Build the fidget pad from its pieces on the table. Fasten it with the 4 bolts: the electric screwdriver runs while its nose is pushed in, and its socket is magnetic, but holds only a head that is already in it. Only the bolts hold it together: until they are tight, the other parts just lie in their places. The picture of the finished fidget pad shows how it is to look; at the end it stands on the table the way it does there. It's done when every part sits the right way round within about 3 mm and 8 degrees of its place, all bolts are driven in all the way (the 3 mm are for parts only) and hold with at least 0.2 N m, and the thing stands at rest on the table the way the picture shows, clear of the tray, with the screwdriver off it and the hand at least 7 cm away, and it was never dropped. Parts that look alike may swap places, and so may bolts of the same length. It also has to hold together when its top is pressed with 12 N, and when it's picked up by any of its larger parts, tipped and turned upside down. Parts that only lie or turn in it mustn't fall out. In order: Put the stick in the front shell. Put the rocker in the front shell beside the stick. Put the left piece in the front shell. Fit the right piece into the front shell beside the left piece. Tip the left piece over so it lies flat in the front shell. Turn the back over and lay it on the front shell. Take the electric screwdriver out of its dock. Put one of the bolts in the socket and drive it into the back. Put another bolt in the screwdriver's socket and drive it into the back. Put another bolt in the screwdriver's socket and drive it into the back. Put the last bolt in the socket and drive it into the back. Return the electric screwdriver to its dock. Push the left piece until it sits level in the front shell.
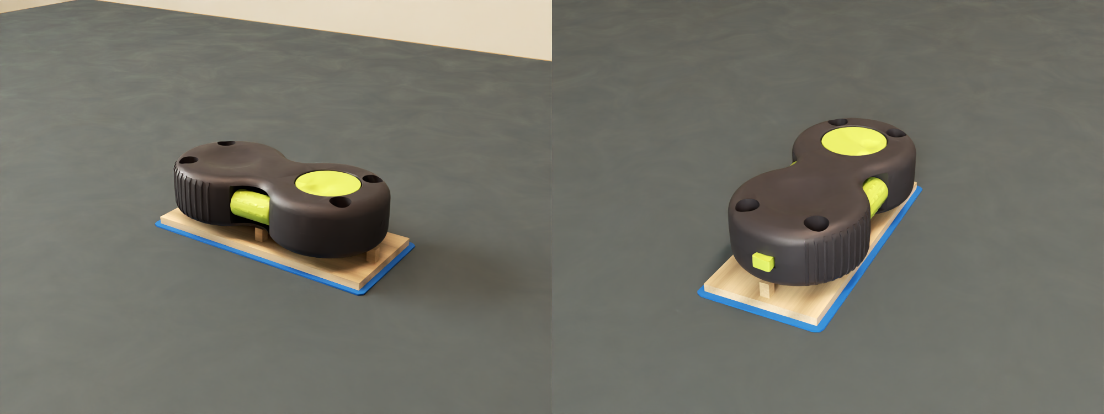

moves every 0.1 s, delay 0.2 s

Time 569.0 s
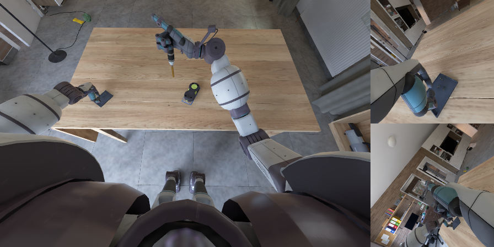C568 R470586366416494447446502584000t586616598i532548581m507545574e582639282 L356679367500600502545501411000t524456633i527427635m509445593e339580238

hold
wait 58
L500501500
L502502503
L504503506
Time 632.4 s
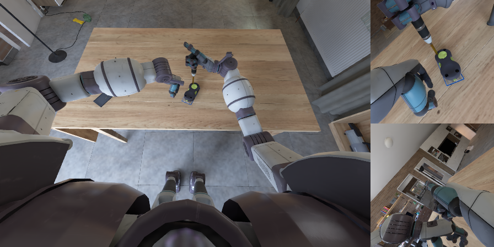C568 R499625383416496447447499585000t586616598i532547580m507545573e586639280 L485668368492597475471474408000t524456633i527427636m508446593e377589311

R499503500
R501503501
hold
hold
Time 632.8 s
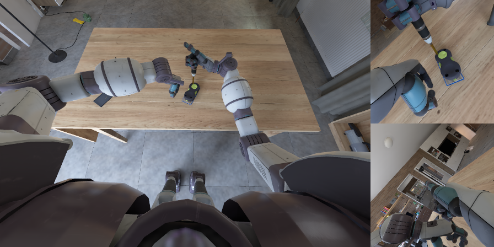C568 R499625383415496447447499585000t586616598i532547580m507545573e582640279 L485668369492597475471474408000t524456633i527427636m508446593e377589311

R500503500
R500504500
hold
R501503501
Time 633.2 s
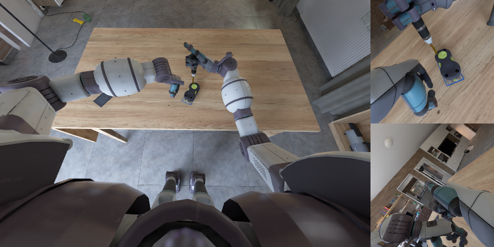C568 R499625383416496447447499585000t586616598i532547580m507545573e582640279 L485668369492597475471474408000t524456633i527427636m508446593e377589311

hold
R501503501
hold
R501504501
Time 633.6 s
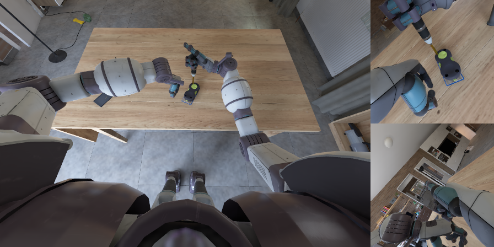C568 R499625383416497447447499585000t586616598i532547580m507545573e582640279 L485668369492597475471474408000t524456633i527427636m508446593e377589311

hold
hold
hold
hold
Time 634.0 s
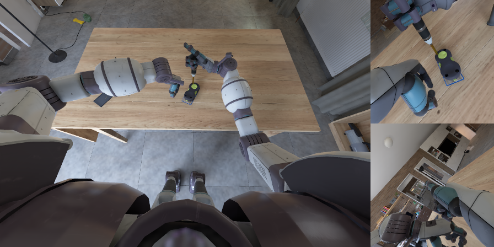C568 R500626383416497447447499585000t586616598i532547580m507545573e582640280 L485668369492597475471474408000t524456633i527427636m508446593e377589311

R500503500
Ri500501496
hold
hold
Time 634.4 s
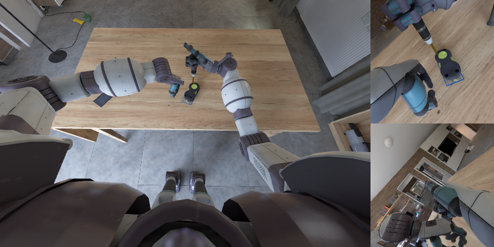C568 R499626383416497446446499584000t586616598i532547579m507544573e582640280 L485668369492597475471474408000t524456633i527427636m508446593e377589311

Re485505497
R501503501
hold
hold
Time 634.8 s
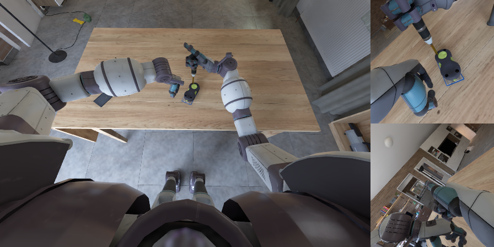C568 R499626383415497447447499585000t586616598i531546579m507544573e580641279 L485668369492597475471474408000t524456633i527427636m508446593e377589311

hold
hold
hold
hold
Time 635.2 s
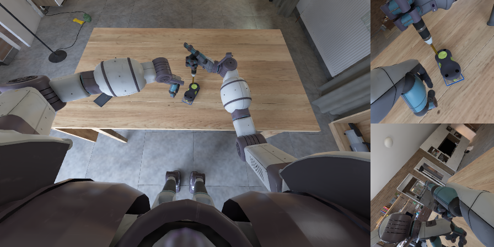C568 R499626383415497447447499585000t586616598i531546579m507544573e578641279 L485668369492597475471474408000t524456633i527427636m508446593e377589311

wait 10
R500502500
R500496500e508498500
R500490500e516495502
R501491500
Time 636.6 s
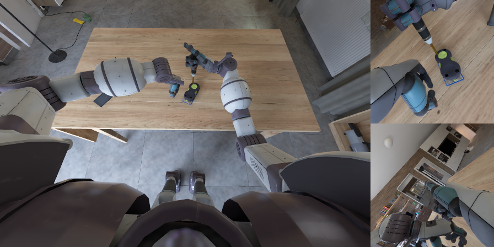C568 R499625383415497447447499585000t586616598i531546579m507544573e578641279 L485668369492597475471474408000t524456633i527427636m508446593e377589311

hold
hold
R499500500
hold
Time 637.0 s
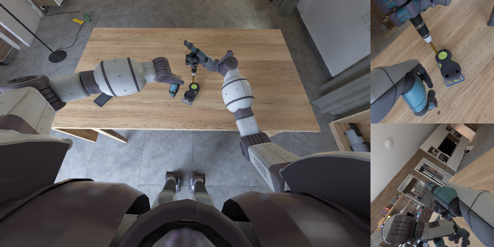C568 R499623383416495447447499585000t586616598i531546579m507544573e582640279 L485668369492597475471474408000t524456633i527427636m508446593e377589311

hold
hold
hold
hold
hold
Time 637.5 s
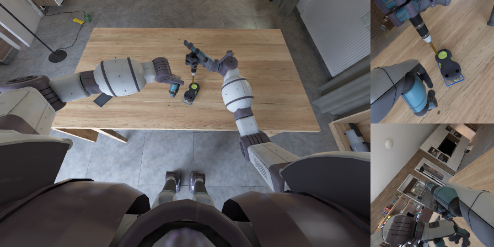C568 R499623383416495447447499585000t586616598i531546579m507544572e582640279 L485668369492597475471474408000t524456633i527427636m508446593e377589311

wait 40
R500497500 L497499500500499500500
R500494500 L493499500501497500500
R499485500 L484498499501493500500
R498474499 L473498498502489500500
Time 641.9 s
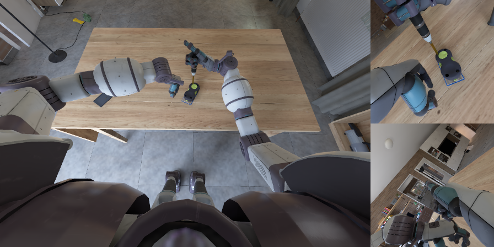C568 R499622383416495447447500585000t586616598i531546579m507544572e582640279 L485668369493597475472474408000t524456633i527427636m508446593e377589311

R494465495e508496503 L464496498503485501500
R489462490 L458494497503482501500
R479463484 L455493497503480501500e474489478
R469465480 L454495498504480501500
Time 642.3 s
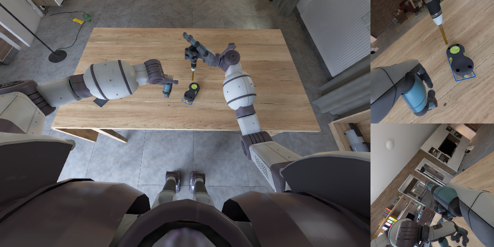C568 R498611382416495447447500585000t586616598i531546579m507544572e584639281 L473667368496597477488477403000t524456633i527427636m508446593e370588305

R461467477501500500500 L454498499504481501500
R459468476 L454500499503481501500
R461470477 L453501498503481501500e480490478
R465474479e503497504 L454500497504480501500
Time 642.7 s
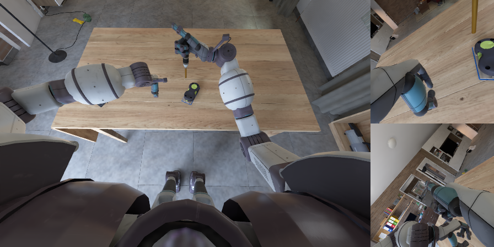C568 R485597374416496447447499585000t586616598i531546579m507544572e582640280 L455665367502598482516482403000t524456633i527427636m508446593e360584295

R473480484501500500500e511494507 L455501496504480501500
R483487490 L456501497503481501500
R492495495 L455504497503481501500
L454504498503480501500
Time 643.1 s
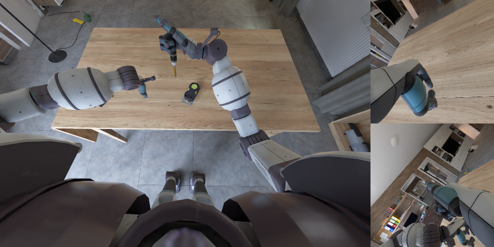C568 R472587366416496446446498584000t586616598i531546579m507544572e582639281 L436665366505599488542487410000t524456633i527427636m508446593e352580286

L453506497503480502500e489490484
L453507498503481502500
L455508498504481501500
L454509498504480501500
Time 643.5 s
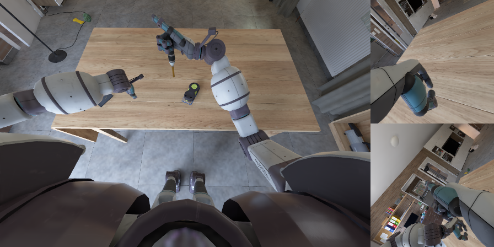C568 R471587365416495447447498585000t586616598i531546579m507544572e582639281 L417667365507600494566491425000t524456633i527427636m508446593e347576278

L455508499504480501500
L455507499503481502500e494494492
L456510497503481502500
L456513496503480501500
